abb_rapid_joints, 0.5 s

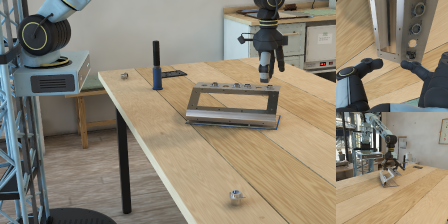R joints 19 43 25 88 -22 53 -55, 809 -44 155, 1 -1 -100, 39 92 -1, 42, tips 0 -34 158, 30 125 157, 0 32 160, -30 125 157. Torso joints 457. Camera 409 -1680 579, 3 95 -31, 100 -4 -3
MoveAbsJ [19.4,43.3,24.6,87.7,-21.6,53.0,-54.7], vmax, fine, tool0;
g_MoveTo 42.4;
Set_thumb [0.0,-33.9,157.9];
Set_index [30.3,124.8,156.9];
Set_middle [0.0,31.7,160.0];
Set_ring [-30.3,124.7,156.8];
Set_torso [456.9];

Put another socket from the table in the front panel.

MoveAbsJ [24.7,39.7,18.3,92.7,-15.9,49.9,-37.9], vmax, fine, tool0;
g_MoveTo 42.1;
Set_thumb [0.0,-33.6,157.7];
Set_index [30.3,124.1,156.8];
Set_middle [0.0,31.8,159.9];
Set_ring [-30.3,124.0,157.6];
